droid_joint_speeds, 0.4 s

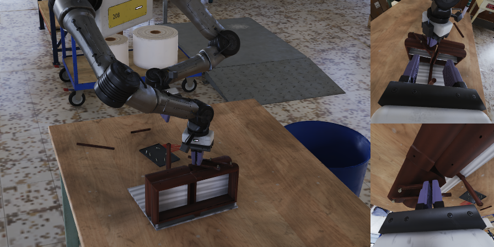R joints 63 26 -107 89 63 -63 -36, 459 -111 183, 1 0 -100, -95 -32 -1, 6. L joints 44 21 -117 118 -39 -83 -83, 312 -30 273, 83 -43 -36, -46 -89 0, 54. Torso joints 583. Base. Camera 1321 -1506 1174, -49 74 -46, 83 56 2

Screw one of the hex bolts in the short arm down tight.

[-0.24, 0.05, 0.36, 0.00, -0.16, -0.22, 2.06, 1.00, 0.00, 0.00, 0.00, 0.00, 0.00, 0.00, 0.00, 0.42, 0.001, 0.000, 0.000, 0.000]
